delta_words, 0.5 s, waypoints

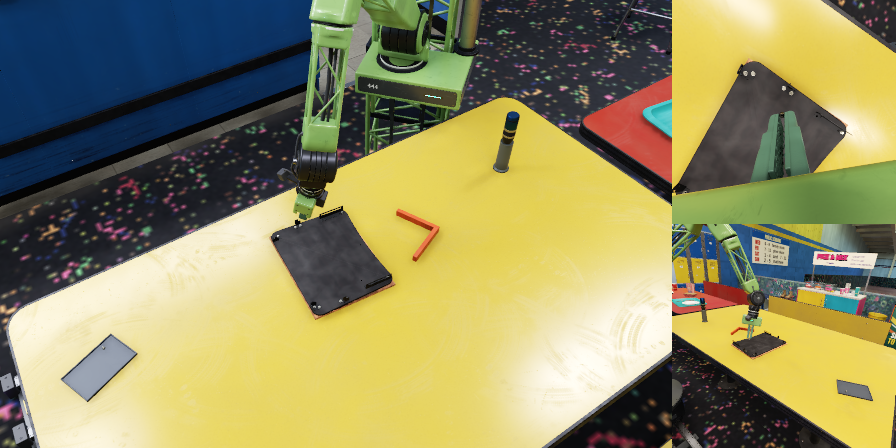R -121 1128 1070, -20 96 20, 28 -14 95, 5. Base. Camera 1971, -2 73 68, 100 3 0

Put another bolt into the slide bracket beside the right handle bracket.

R right 35 down 19 away 31 tipnear 8 cw 33 close 5 B500500500
